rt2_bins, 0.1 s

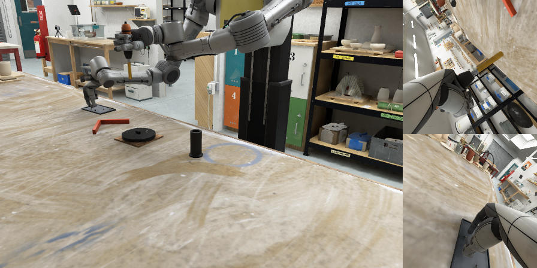R 526 -578 20, 0 -1 -100, -11 -99 1, 0, tips 18 39 122, 19 63 124, 7 47 80, -11 43 72. L 680 -82 346, 92 37 -8, -37 93 7, 0, tips 22 -64 115, 22 -41 73, 6 -40 73, -10 -37 67. Base. Camera 1307 857 457, -69 -63 -35, -67 74 1

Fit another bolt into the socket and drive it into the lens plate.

0 129 128 125 128 128 128 255 128 128 128 128 128 128 128 128 128 128 128 128 128 128 128 128 128 128 255 128 128 128 128 128 128 128 128 128 128 128 128 128 128 128
